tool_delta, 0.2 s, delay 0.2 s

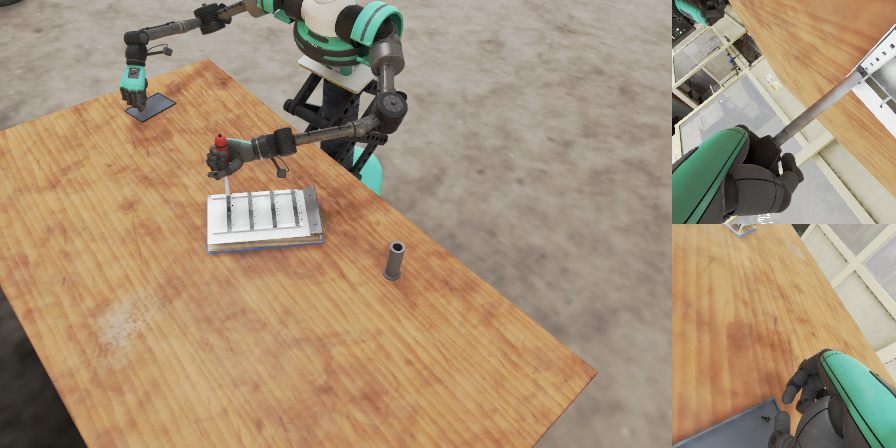R -588 1078 1477, -3 100 -9, 2 -8 -100, 1, tips 18 35 106, 18 59 108, 6 43 74, -10 40 66, -21 39 60. L -281 950 1026, -63 11 -77, 75 -16 -64, 0, tips 35 -64 103, 20 -38 67, 5 -36 67, -9 -33 63, -22 -31 61. Base. Camera 1115, 4 74 67, 100 -6 0

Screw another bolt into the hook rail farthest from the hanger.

R500500500500500500501t500500500i500500500m500500500r500500500l500500500 L500499502500500500500t499499499i500492488m500490491r499490493l501491488 B500500500
